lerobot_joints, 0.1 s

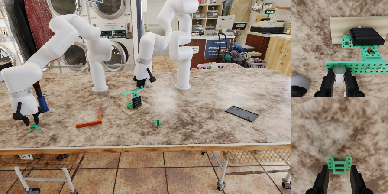R joints 21 44 -53 106 44 52 113, 560 -563 48, 0 0 -100, 24 -97 0, 36. L joints -28 -5 70 133 25 55 65, 332 12 150, -21 -17 -96, 63 -77 0, 20. Camera 1271 55 525, -89 -2 -45, 0 100 -3
{"right_j1.pos": 20.6, "right_j2.pos": 43.7, "right_j3.pos": -52.6, "right_j4.pos": 106.3, "right_j5.pos": 43.8, "right_j6.pos": 52.5, "right_j7.pos": 113.0, "right_grip.pos": 41, "left_j1.pos": -28.4, "left_j2.pos": -5.2, "left_j3.pos": 70.0, "left_j4.pos": 132.7, "left_j5.pos": 25.4, "left_j6.pos": 54.7, "left_j7.pos": 64.7, "left_grip.pos": 22}

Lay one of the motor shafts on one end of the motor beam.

{"right_j1.pos": 20.6, "right_j2.pos": 43.7, "right_j3.pos": -52.6, "right_j4.pos": 106.3, "right_j5.pos": 43.8, "right_j6.pos": 52.5, "right_j7.pos": 113.0, "right_grip.pos": 41, "left_j1.pos": -28.4, "left_j2.pos": -5.2, "left_j3.pos": 70.0, "left_j4.pos": 132.7, "left_j5.pos": 25.4, "left_j6.pos": 54.7, "left_j7.pos": 64.7, "left_grip.pos": 33}
